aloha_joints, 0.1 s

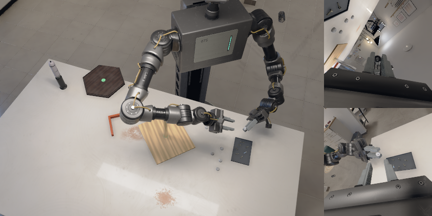R joints 79 40 -101 122 -17 -11 -82, 465 -15 201, 19 84 -50, 87 -38 -31, 32. L joints 6 29 -26 111 -28 6 -33, 484 72 153, 50 -87 5, 35 25 90, 18. Torso joints 734. Base. Camera 1056 -507 1402, -54 13 -83, 27 96 -3
[0.108, 0.501, -0.449, 1.935, -0.492, 0.108, -0.579, 0.16, 1.378, 0.701, -1.770, 2.126, -0.290, -0.200, -1.431, 0.29, 0.734, 0.000, 0.000, 0.000]

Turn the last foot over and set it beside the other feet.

[0.104, 0.431, -0.459, 1.932, -0.490, 0.127, -0.476, 0.13, 1.378, 0.700, -1.770, 2.126, -0.290, -0.201, -1.430, 0.29, 0.734, 0.000, 0.000, 0.000]
